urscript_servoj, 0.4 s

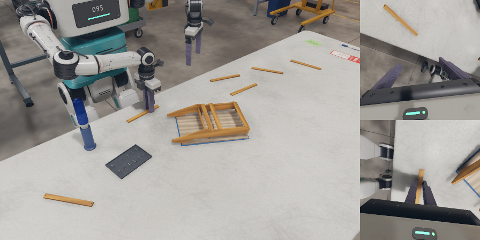R joints 76 3 -96 86 -104 83 -8, 398 57 14, 1 0 -100, 100 6 1, 18. L joints 74 96 -77 130 -91 86 -116, 299 401 122, 0 0 -100, 49 -87 0, 128. Torso joints 329. Base. Camera 1312 -491 809, -61 48 -63, 62 78 0
servoj([1.3220, 0.0471, -1.6731, 1.5027, -1.8195, 1.4444, -0.1455]) # right
rq_move(219) # right
servoj([1.2853, 1.6692, -1.3490, 2.2610, -1.5906, 1.5083, -2.0321]) # left
rq_move(0) # left
set_torso([0.329])
set_base([0.000, 0.000, 0.0000])

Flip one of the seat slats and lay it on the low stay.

rq_move(233) # right
